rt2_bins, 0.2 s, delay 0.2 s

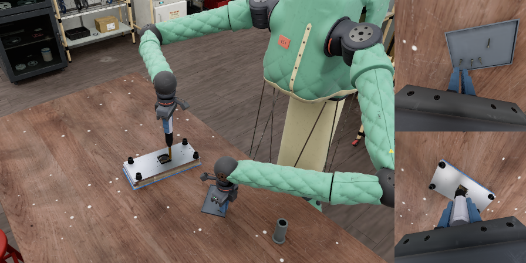R 691 -139 225, -1 0 -100, 81 59 -1, 29. L 675 198 35, -1 0 -100, -97 -23 1, 7. Base. Camera 1261 790 1061, -48 -62 -62, -79 61 0

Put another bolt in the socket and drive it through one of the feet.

0 128 128 128 128 128 128 211 128 128 128 128 128 128 215 128 128 128
